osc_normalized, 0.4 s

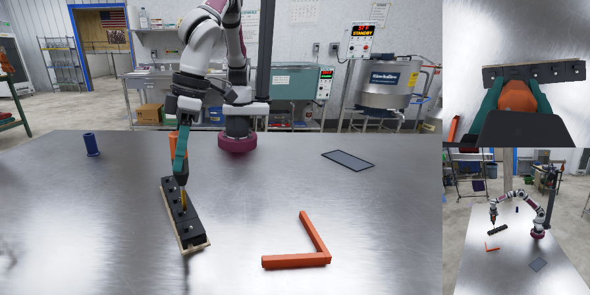R 493 -127 929, 7 -24 -97, -95 -30 0, 33. Camera 896 -5 1137, -91 -7 -40, -7 100 -1

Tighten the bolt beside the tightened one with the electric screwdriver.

[0.010, 0.007, 0.020, 0.000, 0.003, 0.277, 1.00]
